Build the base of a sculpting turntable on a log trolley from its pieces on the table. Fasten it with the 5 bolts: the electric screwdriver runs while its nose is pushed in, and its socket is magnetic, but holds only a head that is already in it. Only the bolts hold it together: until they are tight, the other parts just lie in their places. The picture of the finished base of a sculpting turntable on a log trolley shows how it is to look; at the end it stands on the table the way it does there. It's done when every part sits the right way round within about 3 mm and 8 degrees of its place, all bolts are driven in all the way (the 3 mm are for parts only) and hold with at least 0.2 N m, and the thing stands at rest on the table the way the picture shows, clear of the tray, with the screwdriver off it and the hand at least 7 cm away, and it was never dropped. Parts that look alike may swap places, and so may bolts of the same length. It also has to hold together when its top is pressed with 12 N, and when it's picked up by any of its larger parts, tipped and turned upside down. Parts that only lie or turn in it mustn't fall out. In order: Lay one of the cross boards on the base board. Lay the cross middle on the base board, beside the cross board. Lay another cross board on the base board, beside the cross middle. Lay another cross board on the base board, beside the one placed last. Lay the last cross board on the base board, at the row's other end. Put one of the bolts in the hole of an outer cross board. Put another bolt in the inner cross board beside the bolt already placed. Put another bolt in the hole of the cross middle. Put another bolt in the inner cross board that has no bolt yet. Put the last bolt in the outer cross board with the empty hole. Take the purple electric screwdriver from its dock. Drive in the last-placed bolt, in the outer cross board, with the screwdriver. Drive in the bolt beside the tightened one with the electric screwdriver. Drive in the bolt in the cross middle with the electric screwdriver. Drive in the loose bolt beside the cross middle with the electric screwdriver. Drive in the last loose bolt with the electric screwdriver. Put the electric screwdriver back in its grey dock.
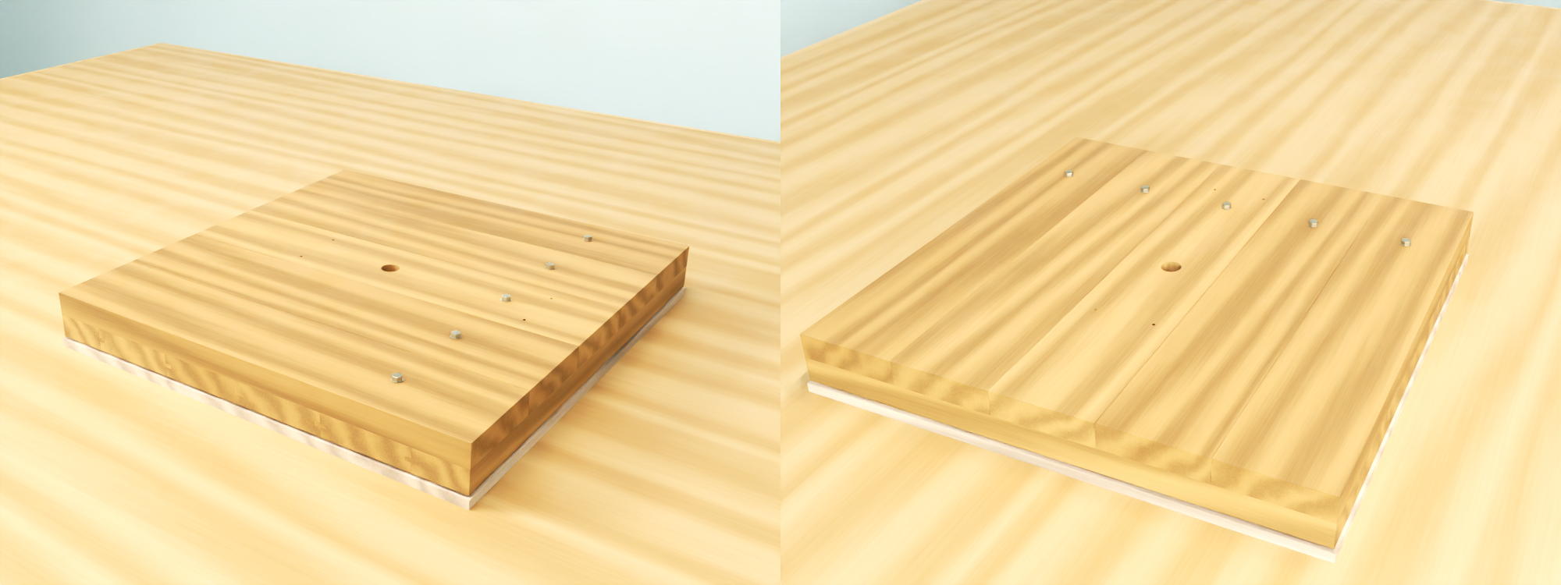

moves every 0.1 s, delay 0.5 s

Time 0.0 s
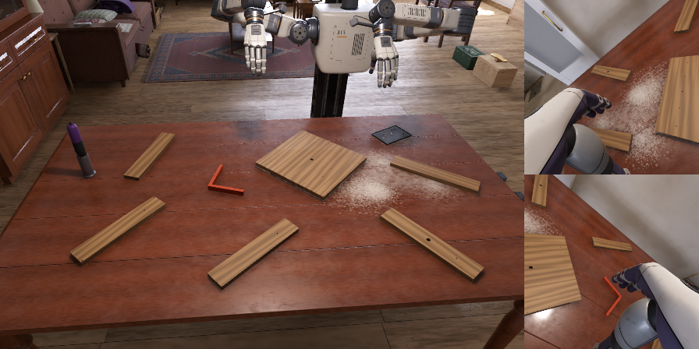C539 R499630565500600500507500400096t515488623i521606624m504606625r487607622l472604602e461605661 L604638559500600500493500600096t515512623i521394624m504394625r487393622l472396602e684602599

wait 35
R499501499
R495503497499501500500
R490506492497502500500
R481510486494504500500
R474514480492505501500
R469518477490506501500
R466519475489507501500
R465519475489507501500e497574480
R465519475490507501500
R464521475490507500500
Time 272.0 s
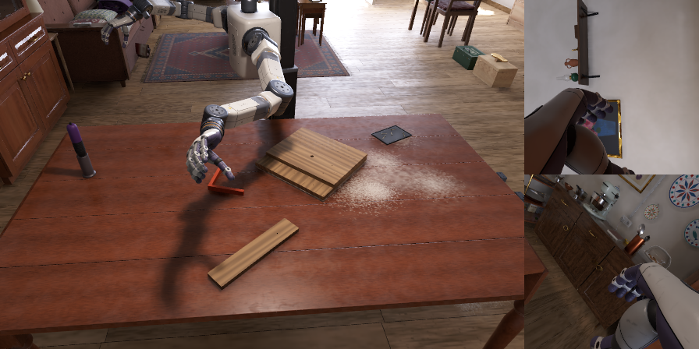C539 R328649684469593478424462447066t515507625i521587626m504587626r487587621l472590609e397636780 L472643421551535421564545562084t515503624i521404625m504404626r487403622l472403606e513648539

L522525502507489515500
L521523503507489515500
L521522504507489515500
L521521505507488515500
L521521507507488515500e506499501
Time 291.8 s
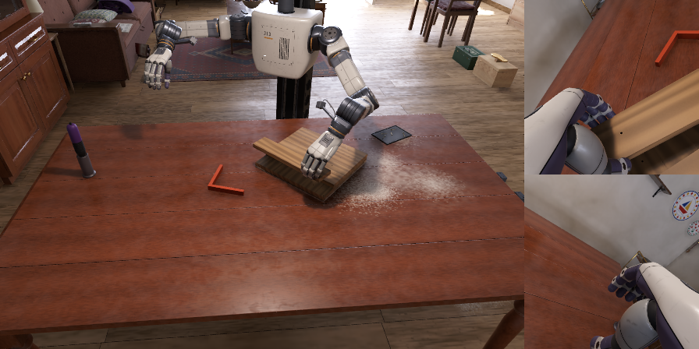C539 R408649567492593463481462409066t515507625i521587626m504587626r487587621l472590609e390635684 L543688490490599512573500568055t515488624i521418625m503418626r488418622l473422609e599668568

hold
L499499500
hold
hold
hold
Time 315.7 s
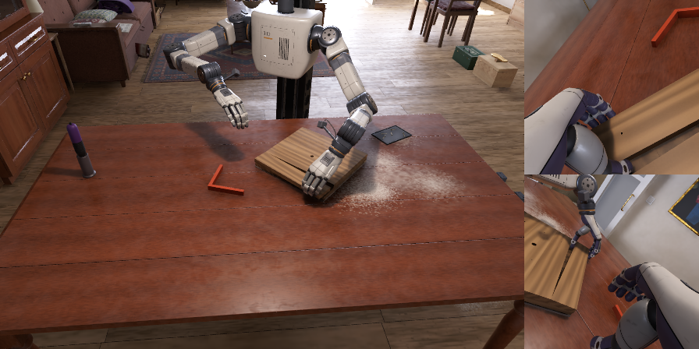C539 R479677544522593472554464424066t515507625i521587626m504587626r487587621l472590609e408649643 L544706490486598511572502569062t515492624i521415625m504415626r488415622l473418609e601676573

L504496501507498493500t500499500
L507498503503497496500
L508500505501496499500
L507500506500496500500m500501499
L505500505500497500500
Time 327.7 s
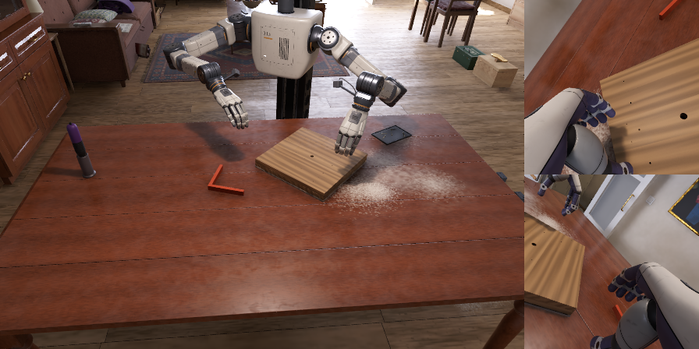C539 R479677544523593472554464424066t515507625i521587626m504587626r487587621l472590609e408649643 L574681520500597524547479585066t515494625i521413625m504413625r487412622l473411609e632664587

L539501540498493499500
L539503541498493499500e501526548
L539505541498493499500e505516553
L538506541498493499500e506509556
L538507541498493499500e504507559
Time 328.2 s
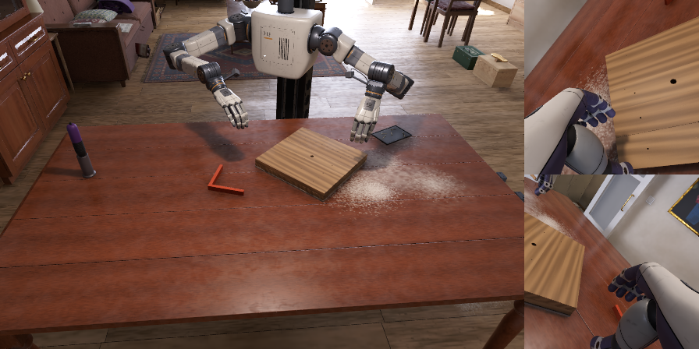C539 R479677544523593472554464424066t515507625i521587626m504587626r487587621l472590609e408649643 L589680536498598520539482590066t515494625i521413625m504413625r487412622l473411609e644668606

L538507541498493499500e499506559
L539508541498493499500
L540508542498493499500
L539509542498493499500
L539509542498493499500
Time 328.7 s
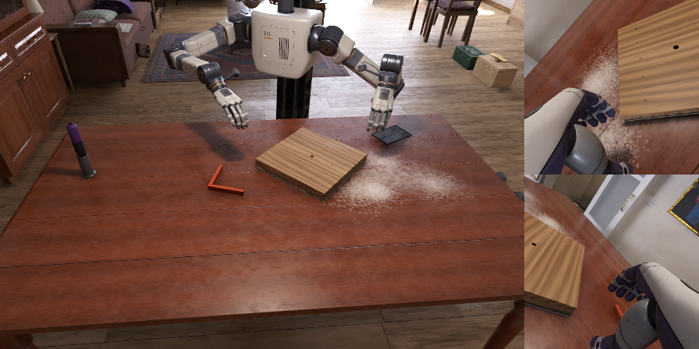C539 R479677544522593472554464424066t515507625i521587626m504587626r487587621l472590609e408649643 L608681556496599515528487595066t515494625i521413625m504413625r487412622l473411609e645680630

L539510542498493499500
L538510541497493499500
L538511541497493499500
L537512541498493499500
L536512540498494499500
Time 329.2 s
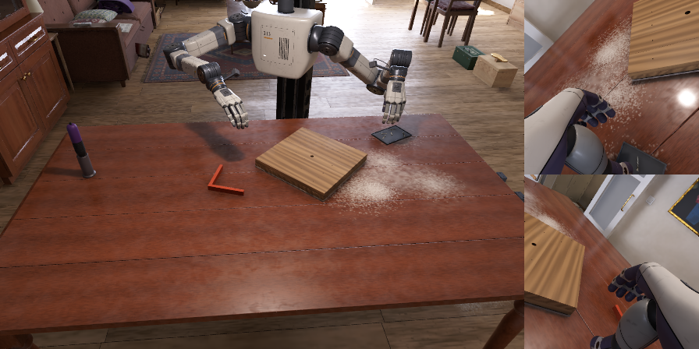C539 R479677544523593472554464424066t515507625i521587626m504587626r487587621l472590609e408649643 L627685575496599510516491598066t515494625i521413625m504413625r487412622l473411609e640687656

L535512538498494499500
L530510533498494499500
L521507524
L512504514499498500500
L506502506
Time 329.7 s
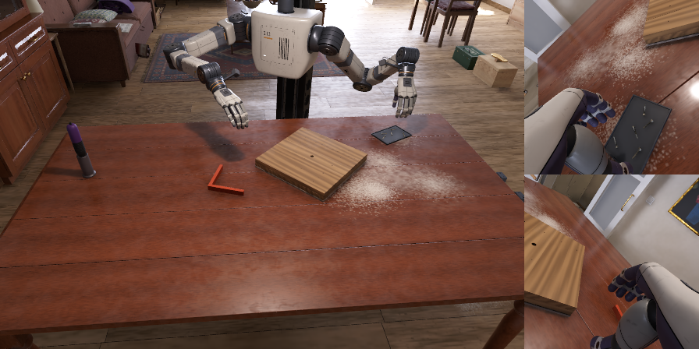C539 R479677544522593472554464424066t515507625i521587626m504587626r487587621l472590609e408649643 L646690595496600504504496600066t515494625i521413625m504413625r487412622l473411609e627691676

L502501502500499500500
L500500500
hold
hold
hold
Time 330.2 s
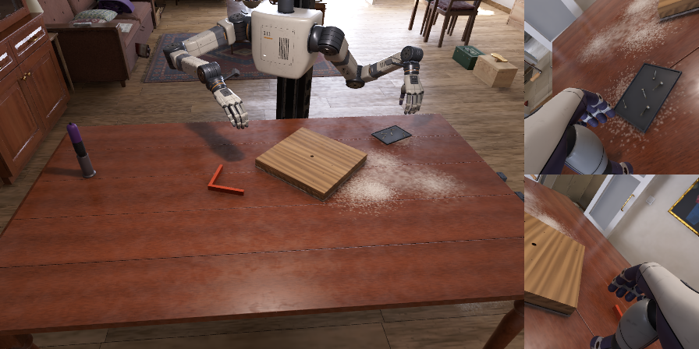C539 R479677544522593472554464424066t515507625i521587626m504587626r487587621l472590609e408649643 L659694609497600501496499600066t515494625i521413625m504413625r487412622l473411609e620692684

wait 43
Rt500497500i499503500m500493498r500499500
Rt500491500i497510500m501474487r500481495l501491502
Rt500486500i495513500m501462469r501461479l504466496
Rt500485498i495512498m502468458r502458455l507450472
Ri497508498r503476454l504465455
Rm501496486l502487460
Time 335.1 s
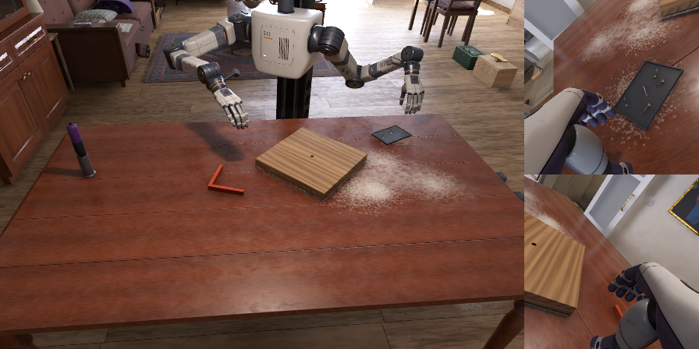C539 R479677544522593472554464424066t515507625i521587626m504587626r487587621l472590609e408649643 L659694610497600501495499600066t515494625i521413625m504413625r487412622l473411609e620692685

Rm500498493l500500482
Rt500499500m500500495r500500497l500501493
Rm500500496
Rl500501497
hold
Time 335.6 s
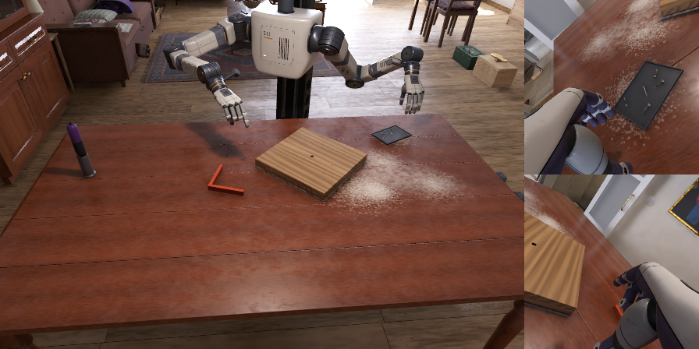C539 R479677544522593472554464424070t515489623i515604624m506544582r490540577l479538581e408649643 L659694610497600501495499600066t515494625i521413625m504413625r487412622l473411609e620692685

hold
hold
hold
hold
hold
hold
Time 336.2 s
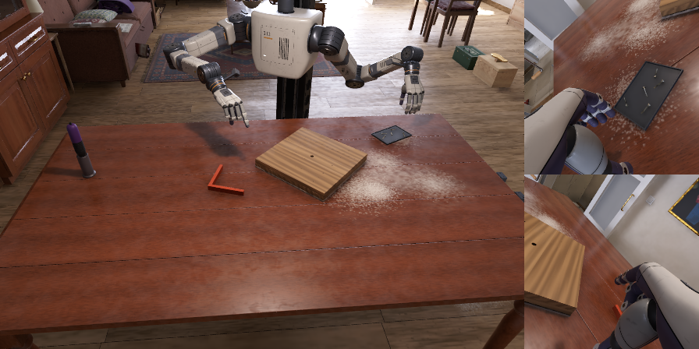C539 R479677544522593472554464424072t515488623i515606624m506543574r490540566l478539560e408649643 L659694610497600501495499600066t515494625i521413625m504413625r487412622l473411609e620692685

hold
B500500504
B500501511
B500501521
B499502530
B498502539
B498503548
B499504556
B499504562
B498504568
B498505574
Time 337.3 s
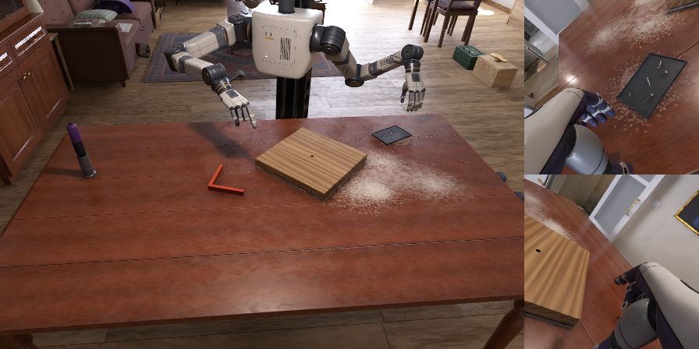C539 R487677541524593473558464427072t515488623i515606624m506543574r490540566l478539560e411649635 L664694617497600501490499599066t515494625i521413625m504413625r487412622l473411609e620692689

B498506577
B499506581
B499506583
B499506582
B500506582
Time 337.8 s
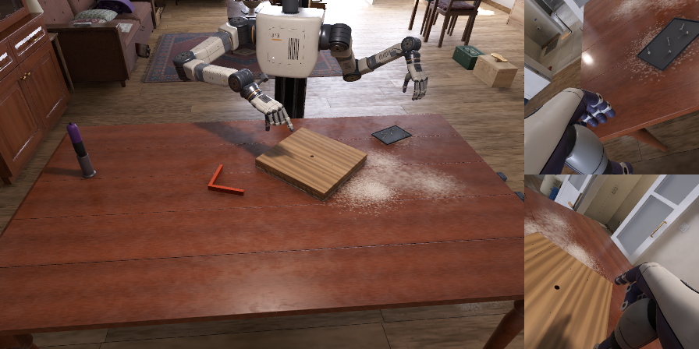C539 R520677535529593479572464441072t515488623i515606624m506543574r490540566l478539560e426649611 L677694646497600500469499595066t515494625i521413625m504413625r487412622l473411609e619692708

B501506581
B501506579
B500506574
B501505569
B502504564
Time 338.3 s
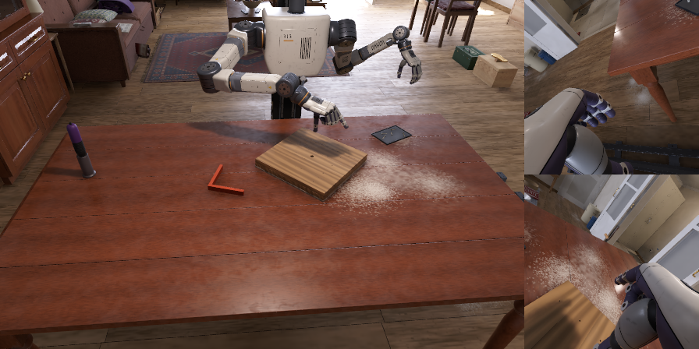C539 R568677537534593489586464464072t515488623i515606624m506543574r490540566l478539560e455649582 L685694689497600499443499582066t515494625i521413625m504413625r487412622l473411609e611692731

B501504557
B501503549
B501502540
B501502532
B501502523
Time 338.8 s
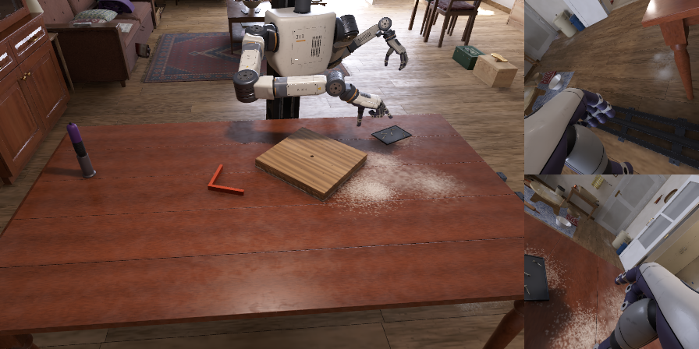C539 R611677552536593499593464490072t515488623i515606624m506543574r490540566l478539560e490649563 L680694731497600498422499562066t515494625i521413625m504413625r487412622l473411609e598692750

B500501513
hold
hold
hold
hold
